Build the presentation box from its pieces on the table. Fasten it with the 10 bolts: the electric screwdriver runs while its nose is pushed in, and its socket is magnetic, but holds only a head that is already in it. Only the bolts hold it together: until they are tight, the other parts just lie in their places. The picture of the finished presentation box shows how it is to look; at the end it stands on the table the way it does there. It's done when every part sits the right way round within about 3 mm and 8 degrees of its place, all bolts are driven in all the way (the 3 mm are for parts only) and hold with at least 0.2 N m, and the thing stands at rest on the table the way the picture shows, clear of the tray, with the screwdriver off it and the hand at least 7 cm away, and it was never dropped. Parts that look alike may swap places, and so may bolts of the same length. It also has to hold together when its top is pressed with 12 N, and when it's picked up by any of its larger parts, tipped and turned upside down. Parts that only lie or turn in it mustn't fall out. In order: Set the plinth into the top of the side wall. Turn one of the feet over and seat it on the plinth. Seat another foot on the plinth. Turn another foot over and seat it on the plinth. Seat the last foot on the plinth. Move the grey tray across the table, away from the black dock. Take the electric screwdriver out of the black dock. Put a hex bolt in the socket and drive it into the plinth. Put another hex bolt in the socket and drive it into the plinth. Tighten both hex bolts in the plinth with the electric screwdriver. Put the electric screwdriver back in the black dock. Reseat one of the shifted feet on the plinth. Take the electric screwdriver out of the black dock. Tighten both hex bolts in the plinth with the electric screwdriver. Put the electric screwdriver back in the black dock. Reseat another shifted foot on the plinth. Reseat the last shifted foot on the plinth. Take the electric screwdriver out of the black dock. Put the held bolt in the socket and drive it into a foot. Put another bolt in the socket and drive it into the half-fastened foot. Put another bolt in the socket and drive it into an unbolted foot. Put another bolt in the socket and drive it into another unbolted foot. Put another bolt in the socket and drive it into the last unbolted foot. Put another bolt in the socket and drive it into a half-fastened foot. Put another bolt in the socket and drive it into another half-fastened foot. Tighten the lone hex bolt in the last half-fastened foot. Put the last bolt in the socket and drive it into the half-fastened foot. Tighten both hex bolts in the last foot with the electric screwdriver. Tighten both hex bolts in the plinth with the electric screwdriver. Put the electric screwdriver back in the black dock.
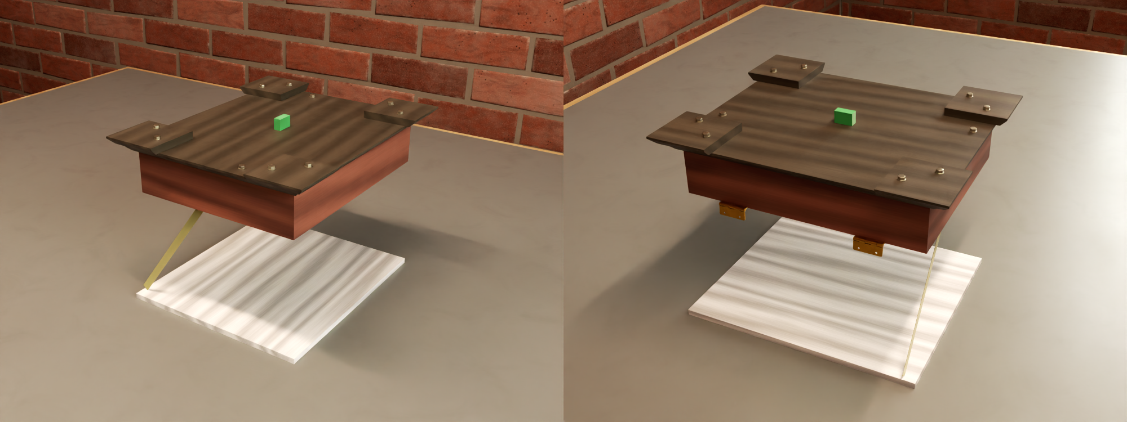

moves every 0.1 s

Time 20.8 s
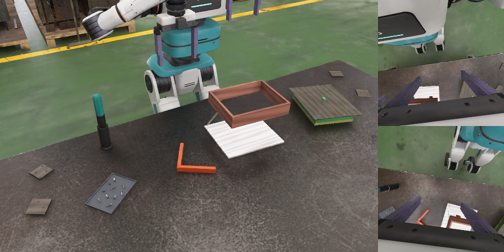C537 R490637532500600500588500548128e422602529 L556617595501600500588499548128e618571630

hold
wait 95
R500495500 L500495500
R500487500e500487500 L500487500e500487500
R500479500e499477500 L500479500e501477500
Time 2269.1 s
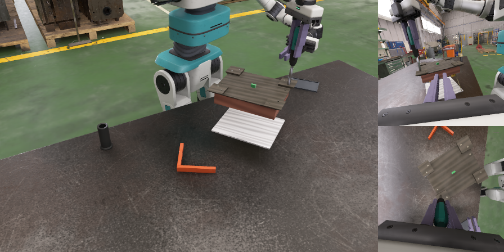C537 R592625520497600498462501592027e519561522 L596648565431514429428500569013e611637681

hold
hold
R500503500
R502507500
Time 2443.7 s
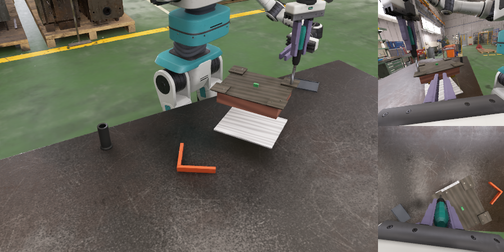C537 R595625520502600493407499464027e520564521 L596648565431514429428500569013e611637681

R499500501500531499500
R500500500500531500500
R500500500501531500500e505496506
R500500499501531500500
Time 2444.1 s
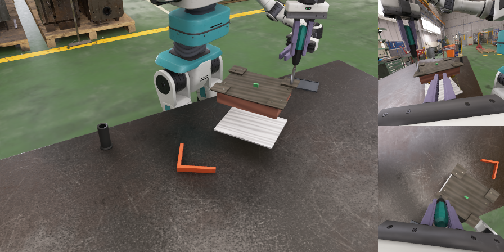C537 R595625520499600493401500511027e521563523 L596648565431514429428500569013e611638681

R500501500500531500500
R500501501500531500500
R500500501500531500500
R501500501500524500500
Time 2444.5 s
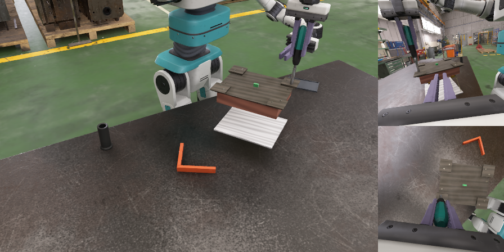C537 R595625521496600494417500556027e523563525 L596648565431514429428500569013e611638682

R501500501500512500500
hold
R500500500
hold
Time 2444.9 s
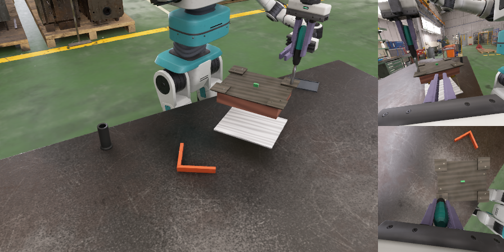C537 R595625521495600494423500564027e524563526 L596648565431514429428500569013e611638682

hold
hold
hold
hold
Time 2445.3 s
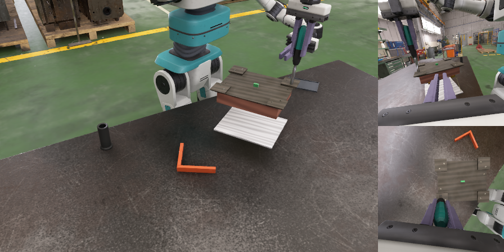C537 R595625521495600494423500564027e524563526 L596648565431514429428500569013e611638682

hold
hold
hold
hold
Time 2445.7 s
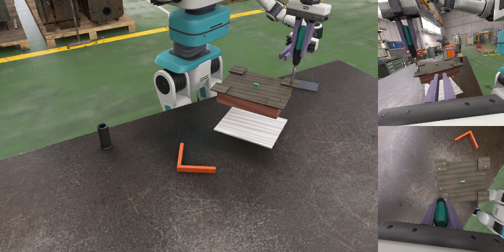C537 R595625521495600494423500564027e524563526 L596648565431514429428500569013e611638682

hold
hold
hold
hold
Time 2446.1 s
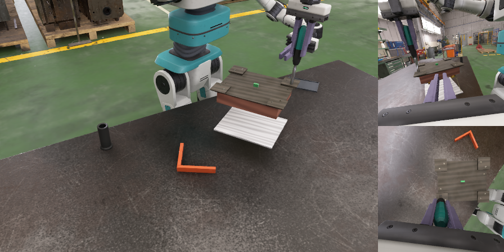C537 R595625521495600494423500564027e524563526 L596648565431514429428500569013e611638682

hold
hold
hold
hold
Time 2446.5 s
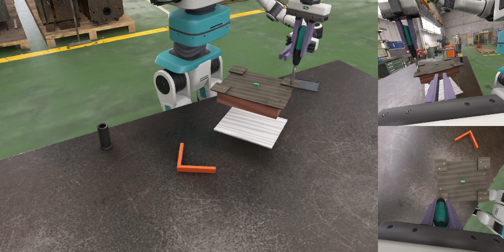C537 R595625521495600494423500564027e524563526 L596648565431514429428500569013e611638682

hold
hold
hold
hold
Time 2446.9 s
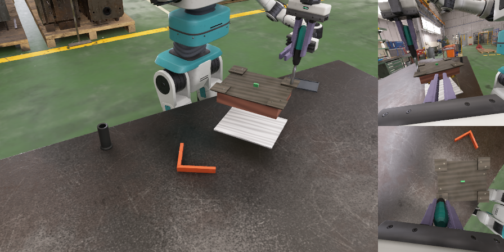C537 R595625521495600494423500564027e524563526 L596648565431514429428500569013e611638682

hold
hold
hold
hold
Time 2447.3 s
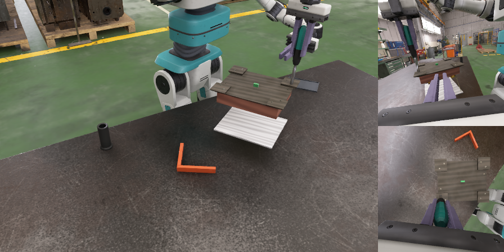C537 R595625521495600494423500564027e524563526 L596648565431514429428500569013e611638682

hold
hold
hold
hold
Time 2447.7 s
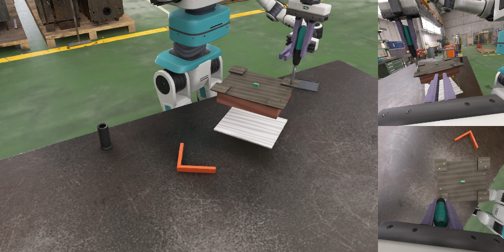C537 R595625521495600494423500564027e524563526 L596648565431514429428500569013e611638682

hold
hold
hold
hold
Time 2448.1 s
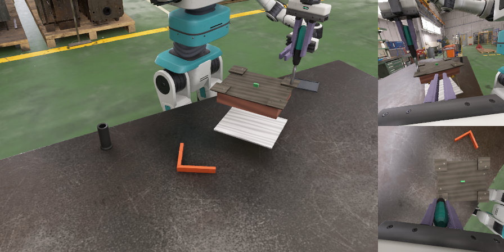C537 R595625521495600494423500564027e524563526 L596648565431514429428500569013e611638682

hold
hold
hold
hold
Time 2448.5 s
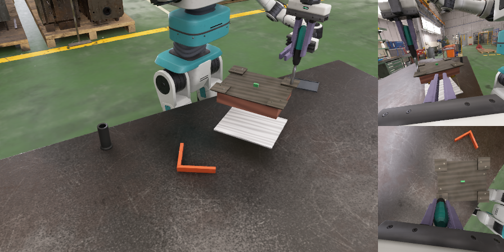C537 R595625521495600494423500564027e524563526 L596648565431514429428500569013e611638682

hold
hold
R500498501
R500497500501499500500
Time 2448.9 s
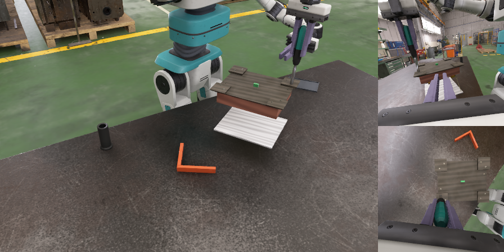C537 R595625521495600494423500564027e524563526 L596648565431514429428500569013e611638682

R500495500501496500500
R500494500501488500500
R500495501502474501500
R500498500502462502500
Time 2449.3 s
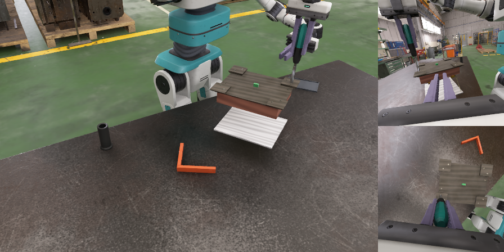C537 R595623521495600495411498546027e524563526 L596648565431514429428500569013e611638682

R500500499503455502500
R499500499503452502500
R499499500503451502500
R500499500503451502500
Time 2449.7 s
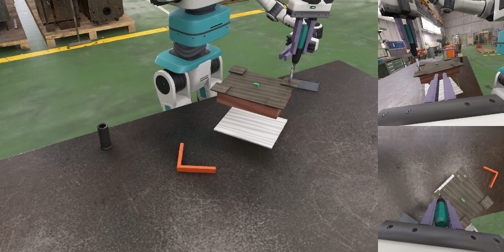C537 R595624520495600496403494476027e524564525 L596648565431514429428500569013e611638682

R500499500503451501500
R500499501503451501500
R499499500503451502500
R500499500504451502500
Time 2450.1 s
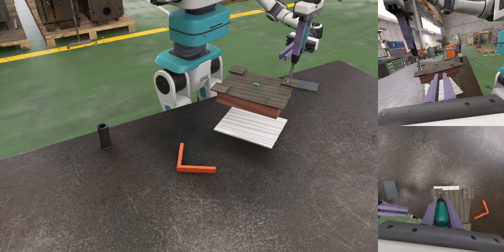C537 R595624520495600497446495416027e524566525 L596648565431514429428500569013e611638682

R501499500504450501500
R500499501503450501500
R499499501503451501500
R500499501504451501500
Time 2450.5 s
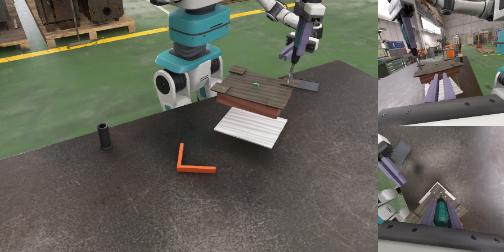C537 R595624520494600499518500402027e525567525 L596648565431514429428500569013e611638682

R500499500504451501500
R500499500504450500500
R500499500503450500500
R500499499503451500500
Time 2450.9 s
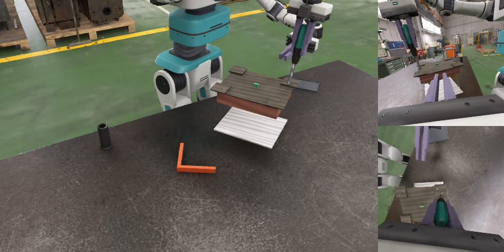C537 R596624520494600500581505442027e525568525 L596648565431514429428500569013e611638682

R500499500504451500500
R499499500504451500500
R499500500503451500500
R500499500503450500500
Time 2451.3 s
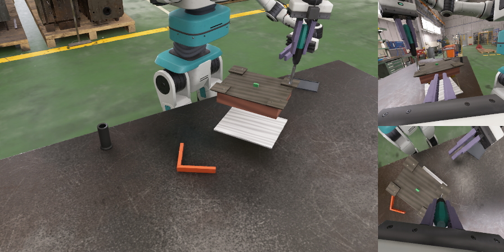C537 R596624520494600501599506513027e525569524 L596648565431514429428500569013e611638682

R501499501504450500500
R501499501504451500500
R500499500503452499500
R500499500503457499500
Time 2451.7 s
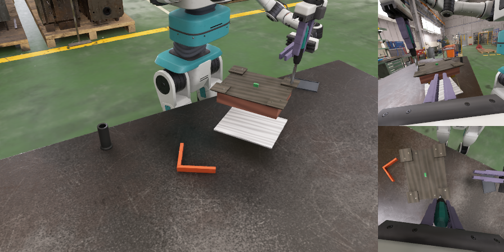C537 R596624521493600502563502578027e526570525 L596648565431514429428500569013e611638682

R500499500502468499500
R500499500501480500500
R499500500501491500500
hold
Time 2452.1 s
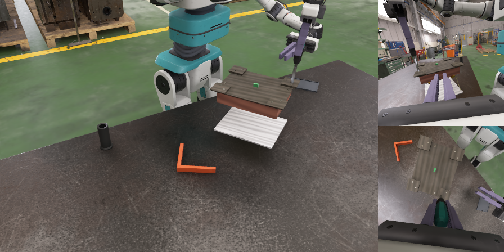C537 R596624521493600502534500594027e526570525 L596648565431514429428500569013e611638682

hold
hold
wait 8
R500501500
R500502500500503500500
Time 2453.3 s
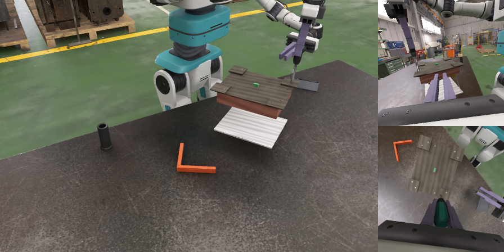C537 R596624521493600503534500594027e526571525 L596648565431514429428500569013e611638682

R500502500500508500500
R499501500500512500500
R499501501500513500500
R499502500500514500500
